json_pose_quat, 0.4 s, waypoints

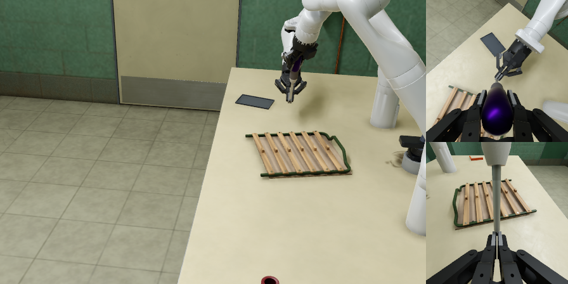R 436 -271 113, 0 83 -56, 100 0 0, 2. L 435 -179 285, 13 -53 -84, -80 -56 23, 36. Camera 543 1535 884, 9 -87 -48, -99 -12 3
{"right": {"position": [0.436, -0.271, 0.113], "rotation": [0.333, -0.623, -0.625, -0.333], "gripper": 0.002}, "left": {"position": [0.435, -0.179, 0.285], "rotation": [0.218, 0.864, -0.416, 0.180], "gripper": 0.036}}

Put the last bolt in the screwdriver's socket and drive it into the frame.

{"right": {"position": [0.436, -0.272, 0.112], "gripper": 0.017}, "left": {"position": [0.435, -0.179, 0.286], "rotation": [0.218, 0.864, -0.416, 0.179], "gripper": 0.000}}
